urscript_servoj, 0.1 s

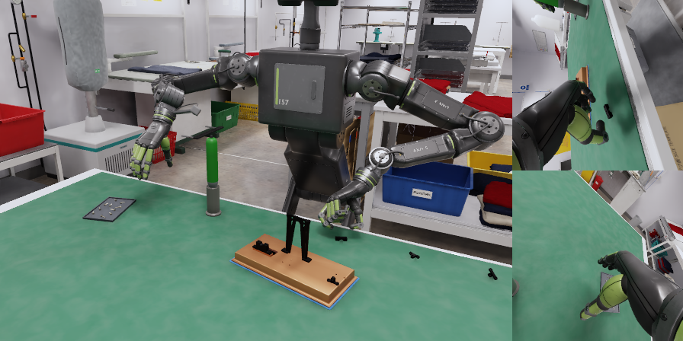R joints 20 74 -26 131 48 -70 50, 409 -309 137, 0 0 -100, 100 0 0, 96, tips 15 -12 123, 21 106 124, 4 106 125, -13 107 122, -28 104 102. L joints -18 70 -32 140 -4 -39 5, 312 228 27, 54 25 -80, -42 91 0, 25, tips 16 -19 106, 16 -75 107, 6 -44 74, -10 -40 66, -21 -39 59. Torso joints 392. Base. Camera 1268 457 562, -83 -43 -36, -46 89 1
servoj([0.3473, 1.2982, -0.4509, 2.2860, 0.8364, -1.2268, 0.8694]) # right
rq_move(0) # right
set_thumb([0.015, -0.012, 0.123]) # right
set_index([0.021, 0.106, 0.124]) # right
set_middle([0.004, 0.106, 0.125]) # right
set_ring([-0.013, 0.107, 0.122]) # right
set_little([-0.028, 0.104, 0.102]) # right
servoj([-0.3223, 1.2266, -0.5538, 2.4488, -0.0683, -0.6871, 0.0932]) # left
rq_move(188) # left
set_thumb([0.016, -0.019, 0.106]) # left
set_index([0.016, -0.075, 0.107]) # left
set_middle([0.006, -0.044, 0.074]) # left
set_ring([-0.010, -0.040, 0.066]) # left
set_little([-0.021, -0.039, 0.059]) # left
set_torso([0.392])
set_base([0.000, 0.000, 0.0000])

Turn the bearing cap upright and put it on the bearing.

servoj([0.3478, 1.2978, -0.4512, 2.2860, 0.8361, -1.2277, 0.8692]) # right
servoj([-0.1686, 1.2948, -0.6106, 2.4170, 0.2378, -0.6474, 0.0338]) # left
rq_move(215) # left
set_thumb([0.016, -0.023, 0.106]) # left
set_index([0.017, -0.071, 0.106]) # left
set_middle([0.006, -0.044, 0.071]) # left
set_ring([-0.010, -0.040, 0.063]) # left
set_little([-0.021, -0.039, 0.057]) # left
set_base([0.000, 0.000, 0.0002])
